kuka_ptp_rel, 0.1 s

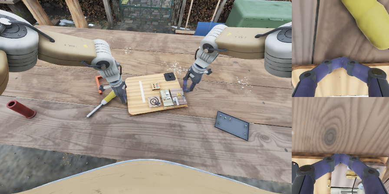R joints 90 12 -125 51 -55 27 -53, 500 -218 33, -3 14 -99, -98 -18 0, 0, tips 0 -6 145, 0 4 146. L joints 93 4 -128 73 -46 13 -7, 442 110 17, 2 -13 -99, 99 16 -1, 0, tips 0 6 143, 0 -1 141. Torso joints 485. Base. Head 0 57. Camera 94 -1 581, 54 0 -84, 0 -100 0

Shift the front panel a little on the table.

R: PTP_REL {A1 0.04, A2 -0.01, A3 0.16, A4 0.28, A5 -0.06, A6 -0.22, A7 0.20}
